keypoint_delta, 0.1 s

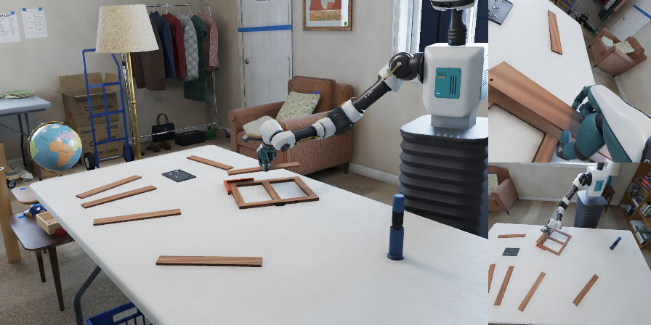R 57 636 1961, 1 100 0, -19 0 98, 25, tips 17 20 107, 17 74 107, 6 45 63, -10 43 56, -22 42 51. Base. Camera 692, -1 29 96, 100 4 0

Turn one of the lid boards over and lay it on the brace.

R501509501497501515502501485t500510497i501491497m500500500r500500500l501499500 B500500500
